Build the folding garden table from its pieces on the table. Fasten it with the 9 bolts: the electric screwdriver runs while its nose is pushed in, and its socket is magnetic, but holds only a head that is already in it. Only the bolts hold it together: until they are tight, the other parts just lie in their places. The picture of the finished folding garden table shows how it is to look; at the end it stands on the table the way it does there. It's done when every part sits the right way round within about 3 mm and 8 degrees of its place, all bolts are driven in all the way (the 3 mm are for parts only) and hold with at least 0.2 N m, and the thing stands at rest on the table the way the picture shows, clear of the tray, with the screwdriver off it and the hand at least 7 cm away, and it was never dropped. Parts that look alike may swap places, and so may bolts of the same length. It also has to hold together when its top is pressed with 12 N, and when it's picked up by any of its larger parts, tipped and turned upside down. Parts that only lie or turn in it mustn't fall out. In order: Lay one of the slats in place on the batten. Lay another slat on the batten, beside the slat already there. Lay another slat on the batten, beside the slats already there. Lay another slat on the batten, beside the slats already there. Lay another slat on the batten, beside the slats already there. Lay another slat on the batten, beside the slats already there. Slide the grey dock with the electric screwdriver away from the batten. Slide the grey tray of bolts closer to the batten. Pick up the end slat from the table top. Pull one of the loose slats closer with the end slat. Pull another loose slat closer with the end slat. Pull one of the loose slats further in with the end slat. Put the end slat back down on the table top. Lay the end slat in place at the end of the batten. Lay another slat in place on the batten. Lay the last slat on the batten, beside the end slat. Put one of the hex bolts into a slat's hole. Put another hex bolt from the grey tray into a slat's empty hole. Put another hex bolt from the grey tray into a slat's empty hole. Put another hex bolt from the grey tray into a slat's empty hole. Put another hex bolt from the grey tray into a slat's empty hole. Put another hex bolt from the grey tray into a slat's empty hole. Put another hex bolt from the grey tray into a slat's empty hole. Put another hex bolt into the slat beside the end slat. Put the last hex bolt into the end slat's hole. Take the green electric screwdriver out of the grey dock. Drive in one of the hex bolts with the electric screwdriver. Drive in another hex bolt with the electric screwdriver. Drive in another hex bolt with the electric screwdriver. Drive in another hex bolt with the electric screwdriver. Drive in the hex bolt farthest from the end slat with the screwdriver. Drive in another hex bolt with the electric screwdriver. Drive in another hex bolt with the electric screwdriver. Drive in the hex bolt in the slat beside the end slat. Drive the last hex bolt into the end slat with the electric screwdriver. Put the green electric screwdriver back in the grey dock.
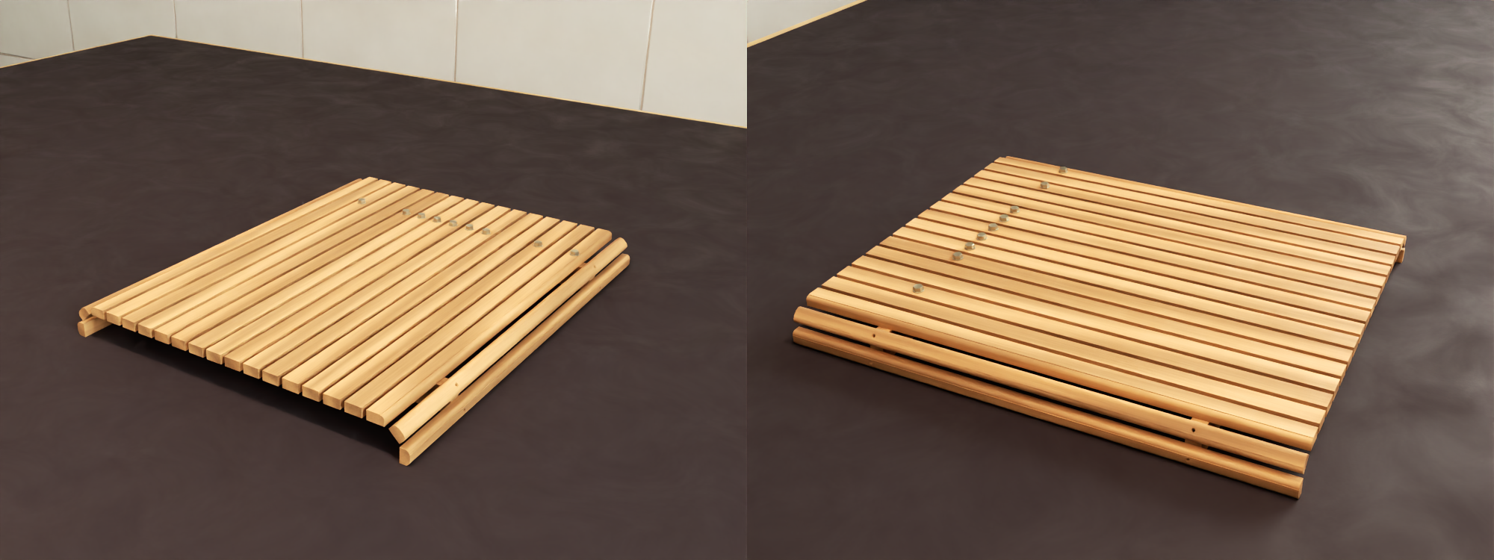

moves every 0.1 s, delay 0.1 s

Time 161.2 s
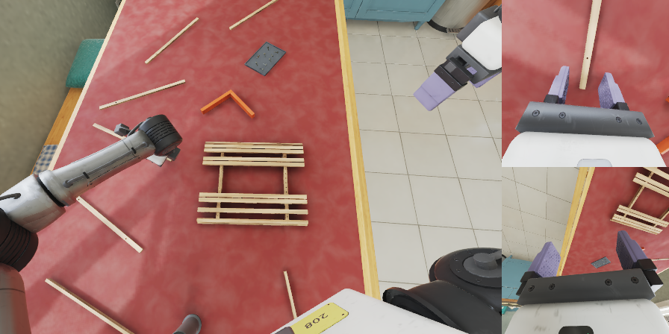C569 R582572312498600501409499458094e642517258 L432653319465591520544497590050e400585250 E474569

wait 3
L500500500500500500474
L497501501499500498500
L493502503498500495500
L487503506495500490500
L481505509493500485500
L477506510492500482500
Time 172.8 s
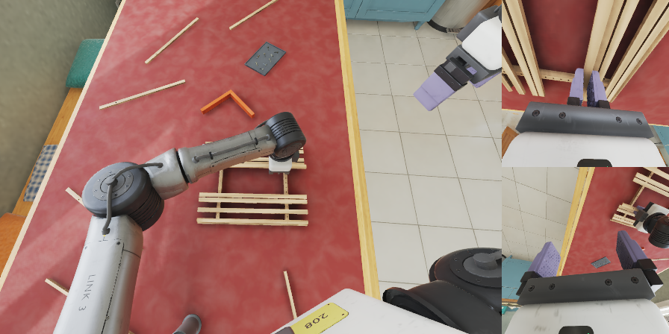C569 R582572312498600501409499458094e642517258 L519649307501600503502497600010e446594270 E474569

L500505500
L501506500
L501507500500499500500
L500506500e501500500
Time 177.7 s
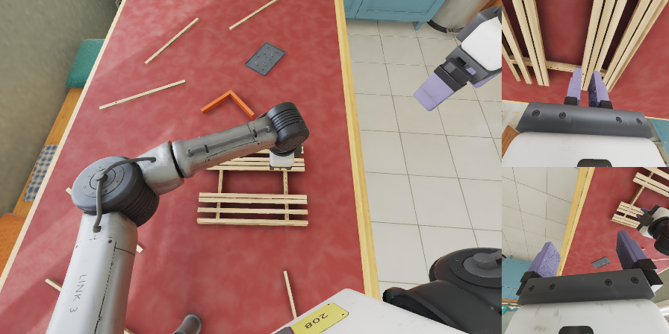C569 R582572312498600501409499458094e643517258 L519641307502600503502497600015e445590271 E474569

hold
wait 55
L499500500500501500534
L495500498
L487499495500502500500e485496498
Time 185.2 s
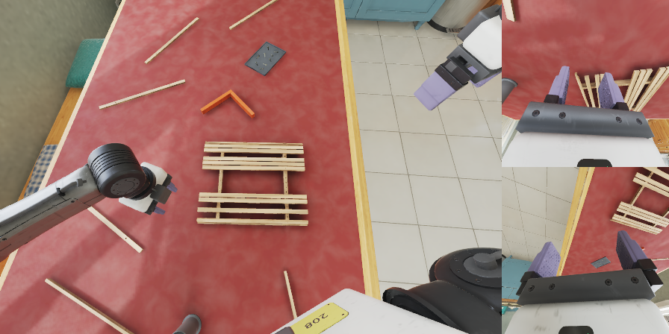C569 R582572312498600501409499458094e643517257 L444636278510599498539498592049e381583227 E474569

L449500482500507499500
L448502481499507498500
L449501481499507498500
L452501482499507499500
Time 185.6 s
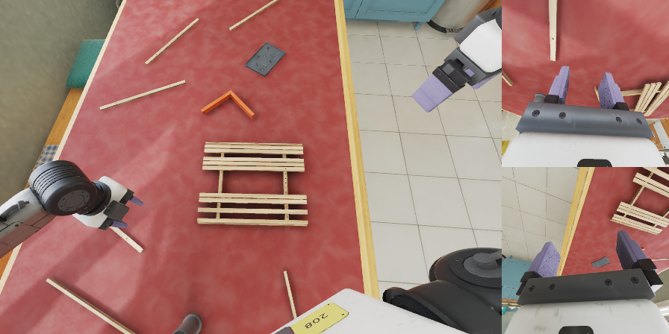C569 R582573312498600501409499458094e643517258 L422637270512599497548497588049e372580208 E474569

L456501485500506499500
L463502487500505499500
L475501490500503499500
L486501494500502500500
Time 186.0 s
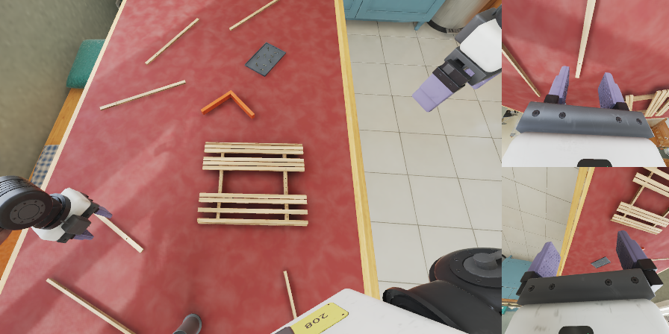C569 R582573312498600501409499458094e643517258 L405637264514599495555496583049e369579194 E474569

L494500498
hold
hold
hold
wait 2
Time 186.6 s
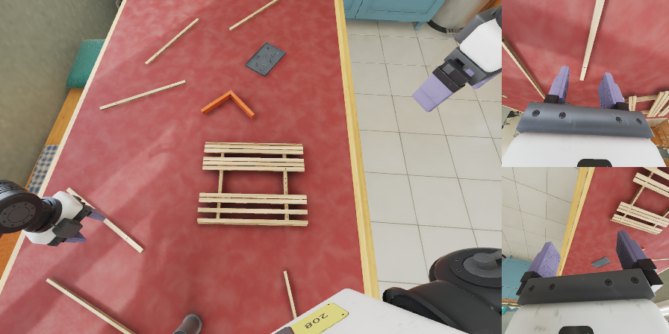C569 R582573312498600501409499458094e643517258 L403637263514599495556496583049e369578191 E474569

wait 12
L500501500500500500475
L502506499501500501500e500499501
L505513498502500503500
L509524497503500505500
L512534495504500507500
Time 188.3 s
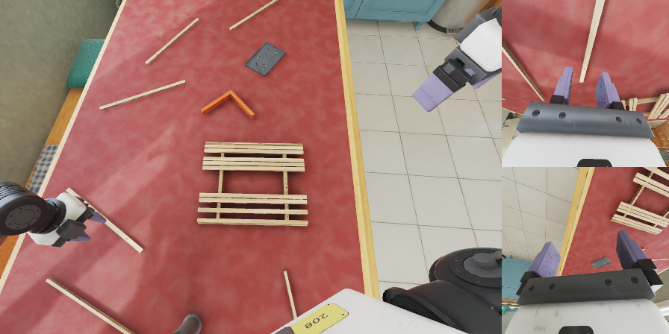C569 R582572312498600501409499458094e643517258 L404640262512599497556496583035e369578191 E474569

L512536495504500506500
L509532497504500505500
L504526499
L501520500
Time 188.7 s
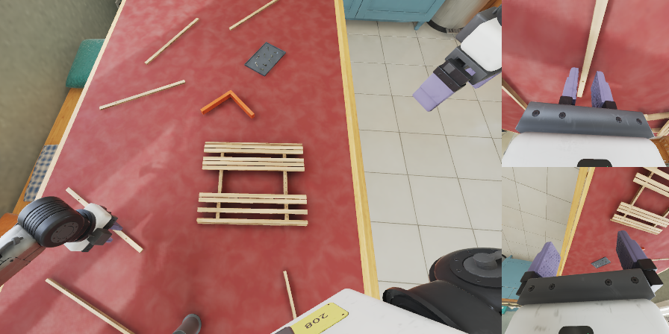C569 R582572312498600501409499458094e642517258 L408654261503600502557496582024e370584192 E474569

L500513500
L500507500
L500503500
hold
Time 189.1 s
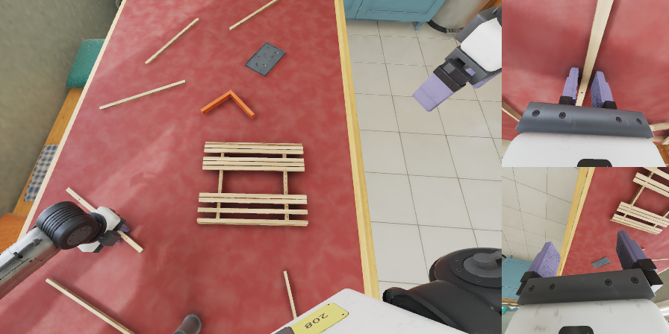C569 R582572312498600501409499458094e643517258 L408660261503600503557496582024e370587193 E474569

hold
L500500500500500500475
hold
hold
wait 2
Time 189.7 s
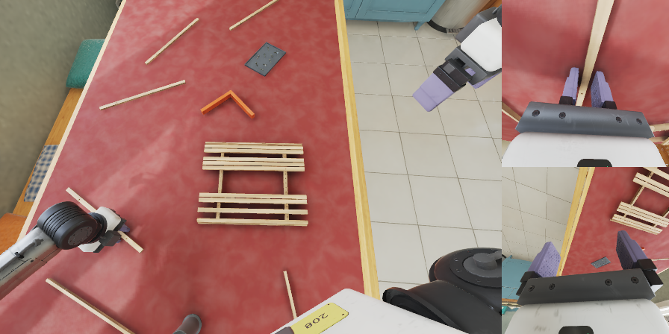C569 R582572312498600501409499458094e643517258 L408660261503600503557496582019e370587193 E474569

hold
hold
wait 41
R499501502500499501460 L500498500
R497503507500496505460 L500494500e498494501
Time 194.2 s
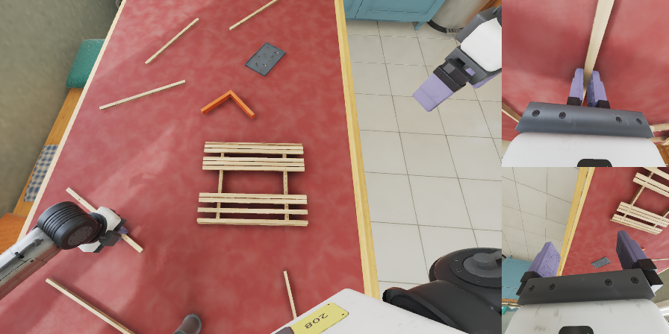C569 R582572312498600501409499458094e643517258 L408660261503600503557496582010e370587193 E474569

R494506515500492511460 L500487501
R489509526501487518460 L501478503501500499500
R483513535503483524460 L504469507502498496500
R477518541504479529460 L509463514503496492500
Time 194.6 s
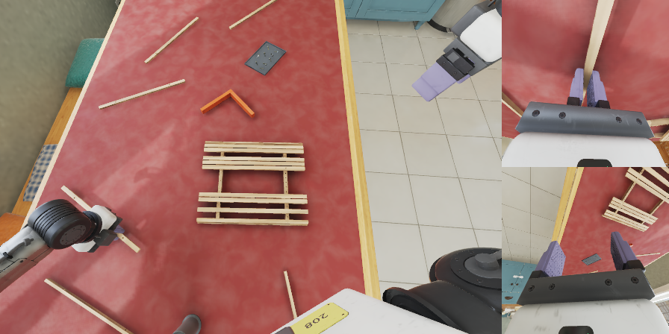C569 R579574318483599500416486448072e646526263 L409654261503600503556495582010e370583193 E474569

R473522543505478530467e505569538 L514459523505494488500
R469523542507479529500 L520457532507491483500
R466522539508481527500 L524457538508489478500
R463521536509482525500 L525459540507489476500
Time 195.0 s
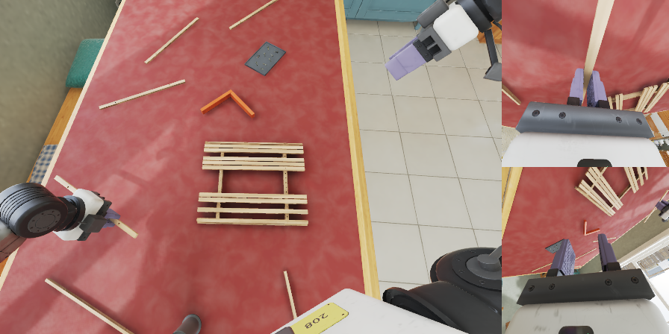C569 R568582335445583495447461425036e648555278 L414637270519598511547481586010e369579194 E474569

R459521533509484524500 L525461540507489476500
R455519529510485522500e461565531 L526463540506489476500e504501519
R452519525510487521500 L526463540506490475500
R450518521510488520500 L525461540505491475500
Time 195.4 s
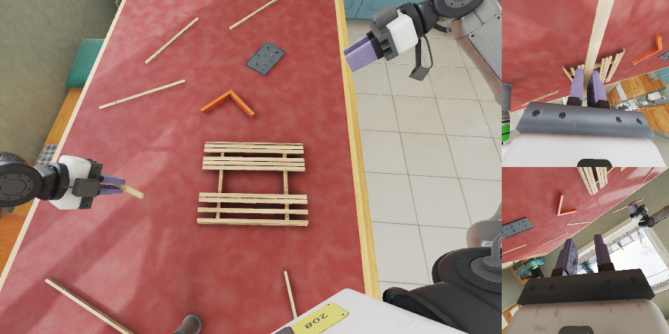C569 R552591349421560487483459411030e635589293 L425621287548584525522460589010e371580202 E474569

R447517517510488519500 L523461539504491474500
R443515514510489518500 L523460538503491474500
R442513511510490517500 L523458539503492473500
R442511507509491515500 L525456541503493472500
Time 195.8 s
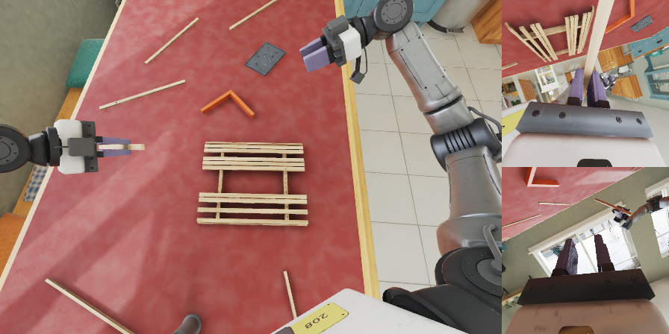C569 R529599357410538479510471405030e615608303 L435604304571560537494452588010e374583211 E474569

R443508504509492514500 L525454542502494472500e517511533
R443506501509493514500 L524455541501495472500
R443505498509493513500 L521457538501496473500
R443504494509493512500e453511506 L520463533501497476500
